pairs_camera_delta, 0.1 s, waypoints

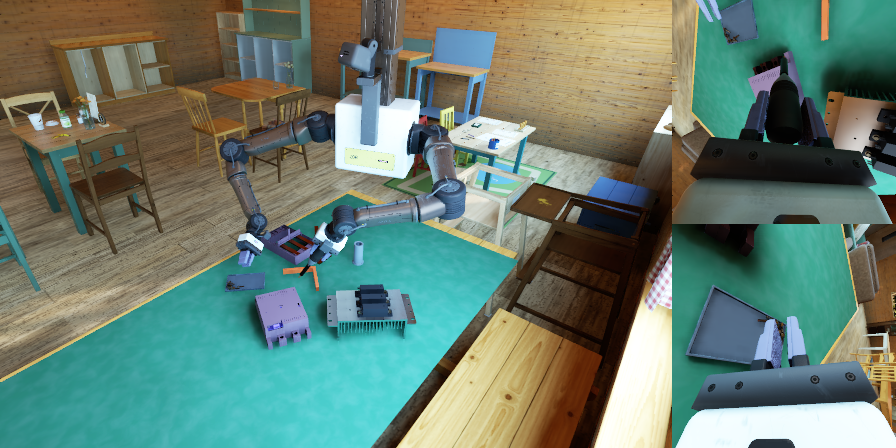R -350 147 1537, -16 84 -51, -52 -52 -68, 12. L -54 93 1338, -46 59 66, 84 53 11, 37. Base. Camera 1024, 0 -85 -53

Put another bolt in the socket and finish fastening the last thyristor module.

R: position x=+4 y=-13 z=-5 rotation rx=+3.1 ry=-5.3 rz=-0.2 grip=-1 | L: position x=+43 y=-12 z=-26 rotation rx=-6.7 ry=+8.0 rz=-5.0 grip=-36 | base forward=+0 left=+1 turn_left=+0.0
